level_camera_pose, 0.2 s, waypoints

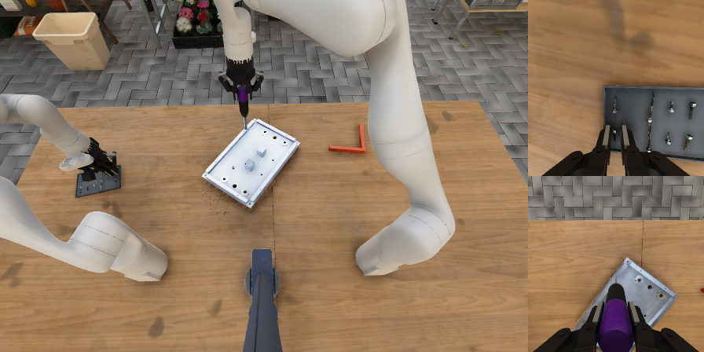R -67 584 622, -1 100 0, 100 1 2, 31. L -537 776 459, 12 99 3, -96 13 -26, 13. Camera 808, 0 87 49, 100 0 0
R483646406499600500600501502031 L366694365512599503404513474013

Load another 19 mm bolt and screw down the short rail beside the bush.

R483648406500600500600500502000 L365695365506600502404507474013
